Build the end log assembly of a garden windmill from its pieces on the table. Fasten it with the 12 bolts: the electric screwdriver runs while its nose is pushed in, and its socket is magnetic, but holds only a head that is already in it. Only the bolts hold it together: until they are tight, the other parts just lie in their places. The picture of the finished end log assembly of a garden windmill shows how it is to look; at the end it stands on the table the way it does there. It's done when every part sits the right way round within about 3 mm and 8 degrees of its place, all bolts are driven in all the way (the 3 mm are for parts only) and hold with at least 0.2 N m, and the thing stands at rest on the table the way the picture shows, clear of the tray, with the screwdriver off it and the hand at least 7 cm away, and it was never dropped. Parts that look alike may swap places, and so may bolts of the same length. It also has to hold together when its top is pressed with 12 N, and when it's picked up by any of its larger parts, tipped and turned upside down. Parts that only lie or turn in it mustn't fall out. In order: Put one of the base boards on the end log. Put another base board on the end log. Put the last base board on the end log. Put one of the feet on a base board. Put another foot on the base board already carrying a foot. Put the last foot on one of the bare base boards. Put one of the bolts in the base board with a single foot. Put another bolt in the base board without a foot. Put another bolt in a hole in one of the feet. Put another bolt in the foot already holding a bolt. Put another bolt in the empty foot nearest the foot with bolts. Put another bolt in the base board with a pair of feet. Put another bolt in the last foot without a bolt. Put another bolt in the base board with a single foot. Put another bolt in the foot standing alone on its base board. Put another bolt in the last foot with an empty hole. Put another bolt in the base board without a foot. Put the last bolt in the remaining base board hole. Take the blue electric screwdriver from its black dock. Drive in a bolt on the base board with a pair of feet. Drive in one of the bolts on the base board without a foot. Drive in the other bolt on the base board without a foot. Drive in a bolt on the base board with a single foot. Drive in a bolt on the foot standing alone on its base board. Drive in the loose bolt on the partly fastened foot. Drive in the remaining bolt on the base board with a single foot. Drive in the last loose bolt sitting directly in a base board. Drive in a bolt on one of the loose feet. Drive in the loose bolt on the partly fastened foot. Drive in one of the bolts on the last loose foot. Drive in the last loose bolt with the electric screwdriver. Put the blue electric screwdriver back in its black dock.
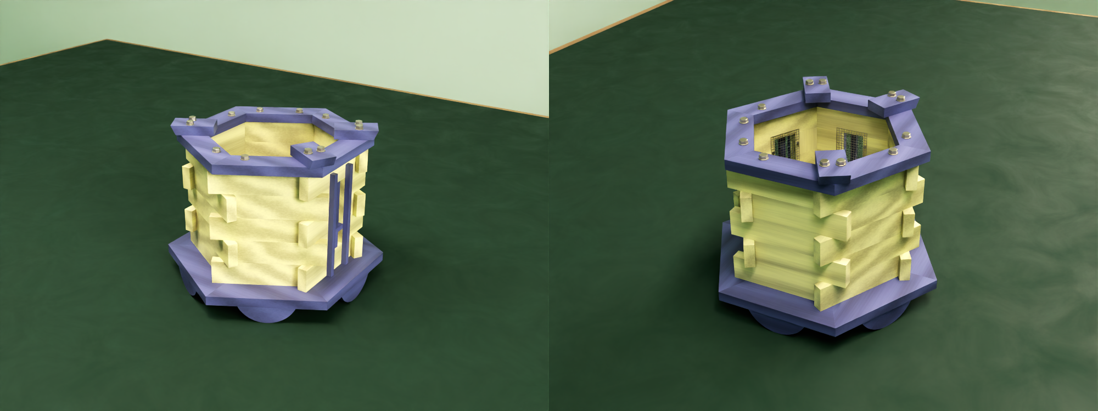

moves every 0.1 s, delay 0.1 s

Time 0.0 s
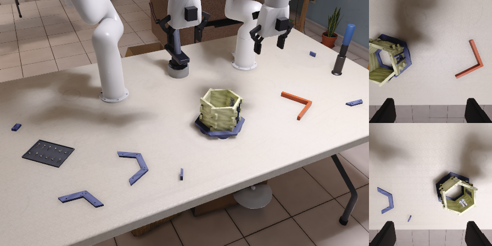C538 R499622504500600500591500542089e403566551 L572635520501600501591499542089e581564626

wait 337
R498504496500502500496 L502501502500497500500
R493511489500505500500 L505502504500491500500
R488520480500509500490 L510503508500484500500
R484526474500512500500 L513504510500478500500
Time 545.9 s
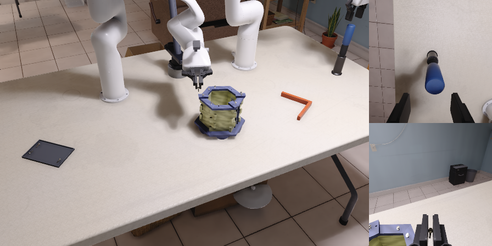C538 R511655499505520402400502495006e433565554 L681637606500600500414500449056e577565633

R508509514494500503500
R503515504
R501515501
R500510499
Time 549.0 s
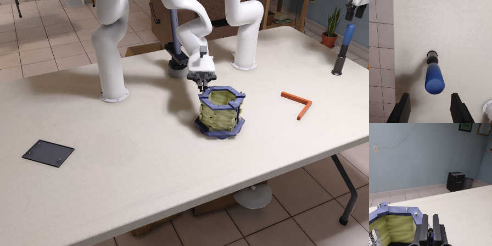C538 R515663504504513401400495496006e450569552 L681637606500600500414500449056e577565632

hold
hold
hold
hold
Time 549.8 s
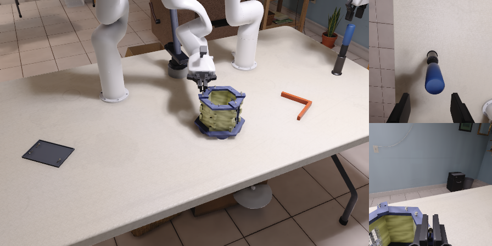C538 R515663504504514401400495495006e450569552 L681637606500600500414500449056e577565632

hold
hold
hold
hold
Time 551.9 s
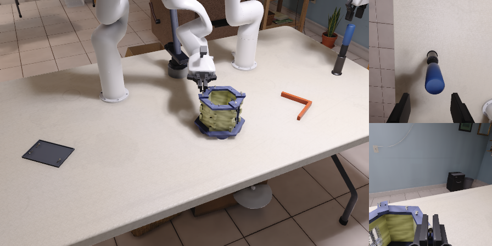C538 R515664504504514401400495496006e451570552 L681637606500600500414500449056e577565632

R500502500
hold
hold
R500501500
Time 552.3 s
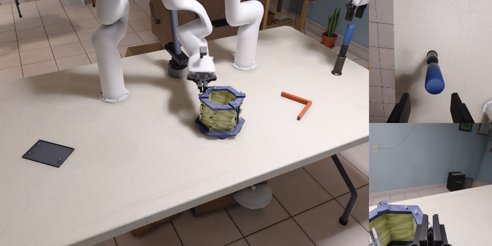C538 R515664504504514401400495495006e451570552 L681637606500600500414500449056e577565632

hold
hold
hold
hold
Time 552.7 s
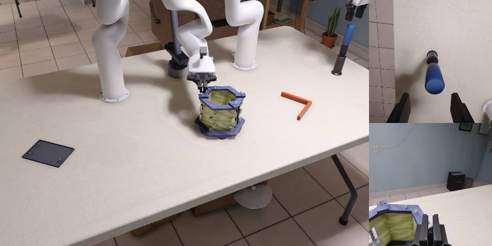C538 R515665504504514401400495495006e451570552 L681637606500600500414500449056e577565632

hold
hold
hold
hold
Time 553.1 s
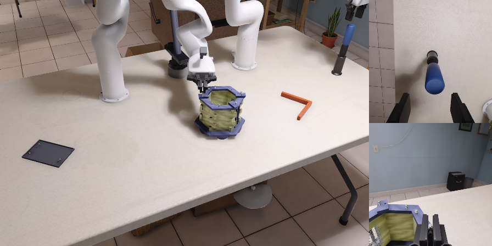C538 R515665504504514401400495495006e451570552 L681637606500600500414500449056e577565632

hold
hold
hold
hold
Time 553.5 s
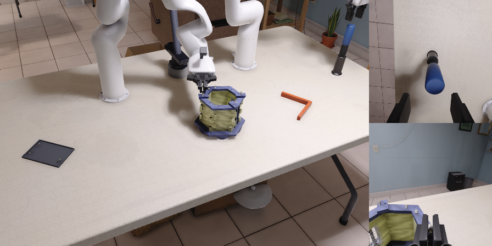C538 R515665504504514401400495495006e451570552 L681637606500600500414500449056e577565632

hold
hold
hold
hold
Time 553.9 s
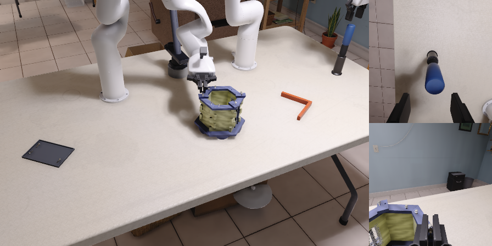C538 R515665504504514401400495495006e451570552 L681637606500600500414500449056e577565632

hold
hold
R500500500500500500514
R500500500500500500506
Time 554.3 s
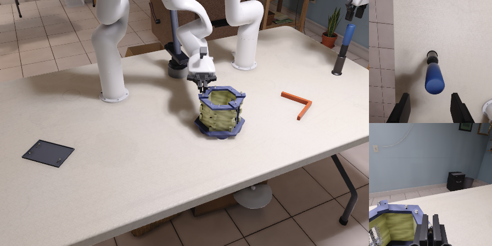C538 R515665504504514401400495495006e451570552 L681637606500600500414500449056e577565632

hold
hold
hold
hold
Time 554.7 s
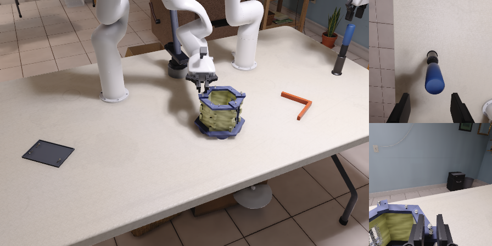C538 R515665504504514401400495495012e451570552 L681637606500600500414500449056e577565632

hold
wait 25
R500498500
R500489500
R498481498501500500500
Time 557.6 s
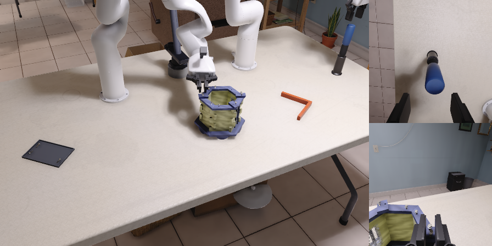C538 R515664504504514401400495495012e451570552 L681637606500600500414500449056e577565632

R492483489504501500500
R482492477506502499500
R474502465509503498500
R471507461511503498500
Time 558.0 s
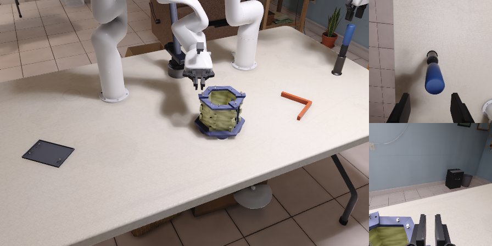C538 R510659498502520402400496497012e441566553 L681637606500600500414500449056e577565632

R469508459511503498500
R468509460512503498500
R467510461512503498500
R466509463512503498500
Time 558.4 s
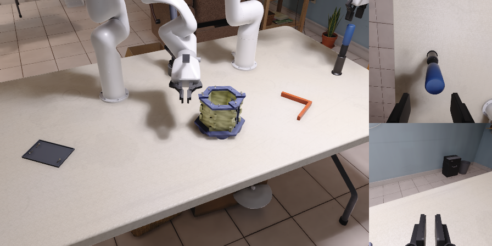C538 R498662481498535406400499502012e428564554 L681637606500600500414500449056e578565632

R463510467512503498500
R460509468512503498500
R457510473512503498500
R454509476511504498503
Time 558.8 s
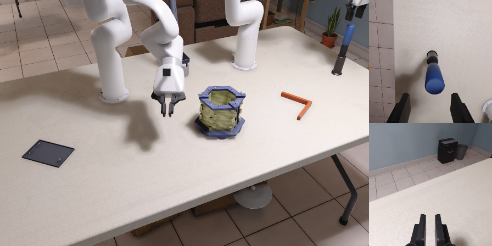C538 R482666468495550414400501506012e420564556 L681637606500600500414500449056e577565632

R454510481511503499503
R452511484512504499503
R449510486512504498503
R451509487511504498496
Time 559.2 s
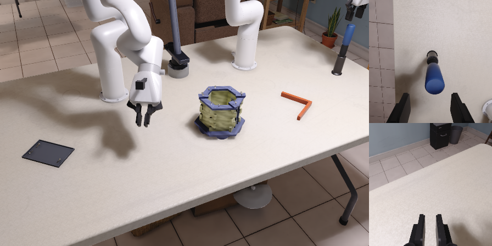C538 R463671460491564423401501512015e413564559 L681637606500600500414500449056e577565632

R449509486511505498500
R451511486511504499500
R449511484511505499500
R450512485512505499500
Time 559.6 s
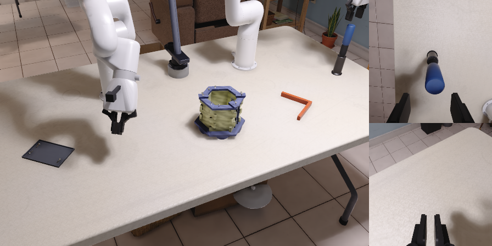C538 R442675454488575435402500518011e412565559 L681637606500600500414500449056e577565632

R451512486511504499500
R450512488511504499500
R450511492511505499500
R450510497511505499500
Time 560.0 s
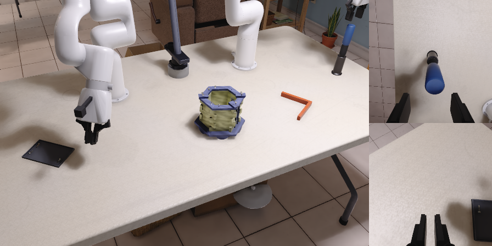C538 R422680449485584449403498525011e415564552 L681637606500600500414500449056e577565632

R450510502511505500500
R452509506510504500500
R453508511510504500500
R452508514510505500500
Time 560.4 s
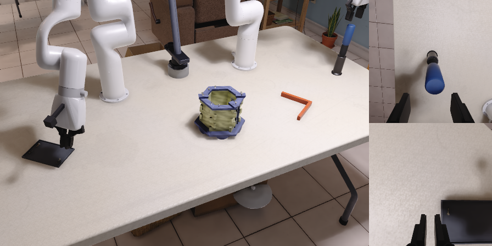C538 R401684450483592464405494531011e415564548 L681637606500600500414500449056e577565632

R452508515511505500500
R450509516511505500500
R451509517510505500500
R457508516509505501500
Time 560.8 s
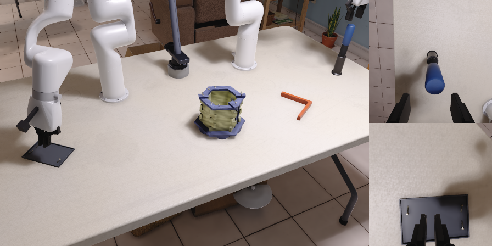C538 R381687457481596480408490537011e415565545 L681637606500600500414500449056e577565632

R467505511508503501500
R477504508506502501500
R487502504
R496501501501501500500
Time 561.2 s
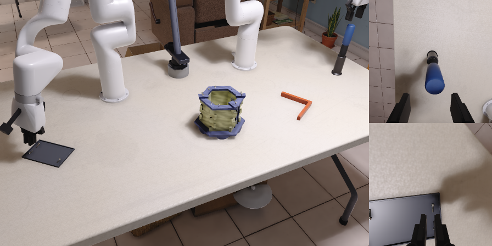C538 R368690461480597490409485539011e418566538 L681637606500600500414500449056e577565632

hold
hold
hold
hold
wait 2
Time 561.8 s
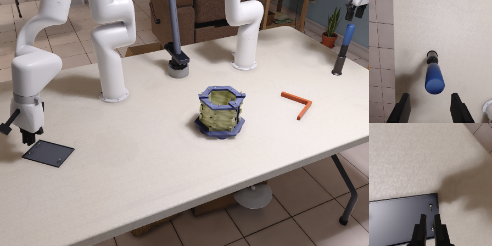C538 R368690461480597490409485540011e419566537 L681637606500600500414500449056e577565632

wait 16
R500501499
R497506496498498501500
R493512493497497501500
R492516494497497501500
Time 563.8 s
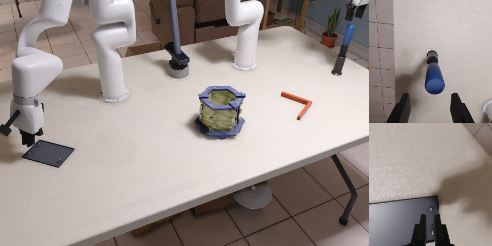C538 R367691460479597489409485539011e419566535 L681637606500600500414500449056e577565632

R493516493498497501500
R496514496
R498510498499499501500
R499506500
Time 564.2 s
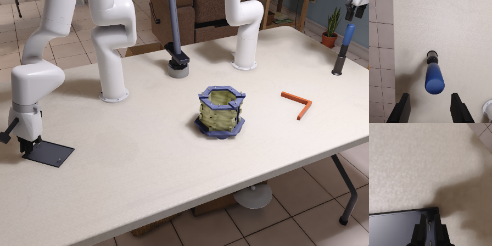C538 R365697458479597486408485536011e421569526 L681637606500600500414500449056e577565632

hold
hold
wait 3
R500501500
R500503500
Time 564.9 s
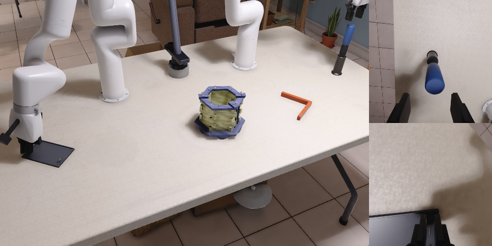C538 R365698458478597485408485536011e421570524 L681637606500600500414500449056e577565632

R500503500
R500503500
R499503500
hold
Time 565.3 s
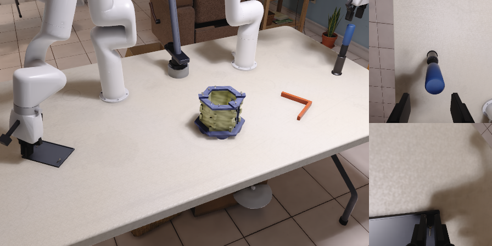C538 R365699458479597485408485536011e421570523 L681637606500600500414500449056e577565632

R500503500
R500503499
R500504500
R500500500
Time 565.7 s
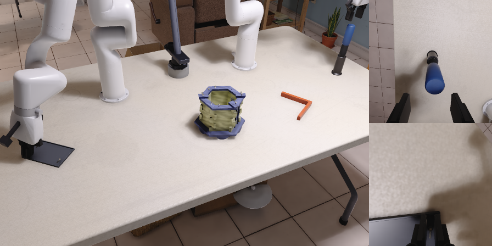C538 R365701458479597485408485536011e421571522 L681637606500600500414500449056e577565632

hold
hold
hold
hold
hold
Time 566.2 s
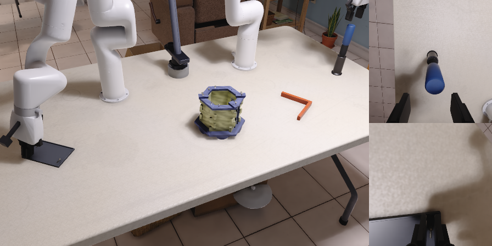C538 R365700458479597485408485536011e421571522 L681637606500600500414500449056e577565632

R500500500500499500500
R502499500500492500500
R505499499500485500500
R507500498500481500500
R507500499500482499500
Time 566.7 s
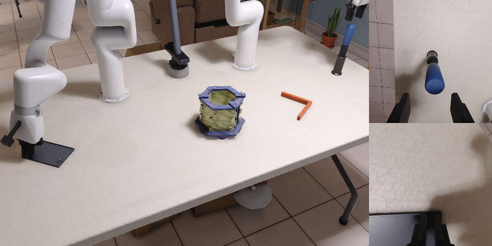C538 R365700458480597483405485526011e419570524 L681637606500600500414500449056e577565632

R503500500500489495500
R501500500501496491500
R498500499501500489500
R499500499502500490500
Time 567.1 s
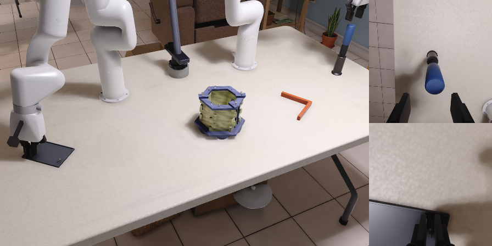C538 R367700458489598481401491509011e415569526 L681637606500600500414500449056e577565632

R499500500501500494500
hold
hold
hold
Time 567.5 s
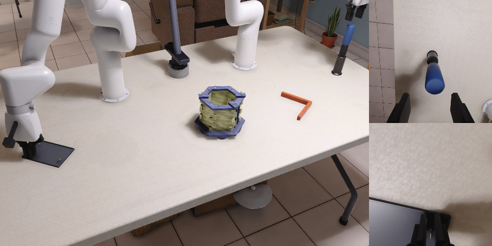C538 R367701458498598483400500509011e412570526 L681637606500600500414500449056e577565632

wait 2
R500501499
R500503499
R500503500
R499503501
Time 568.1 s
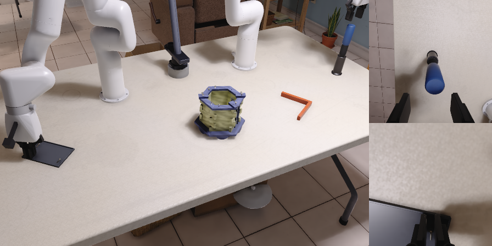C538 R367701457498598482400500509011e412570525 L681637606500600500414500449056e577565632

R500500500
hold
hold
hold
R500500500
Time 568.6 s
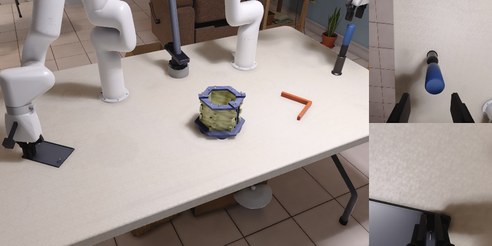C538 R367701457498598483400500509011e412570525 L681637606500600500414500449056e577565632

hold
R500500500500500499495
R500500500500500499495
R499500500500500500490
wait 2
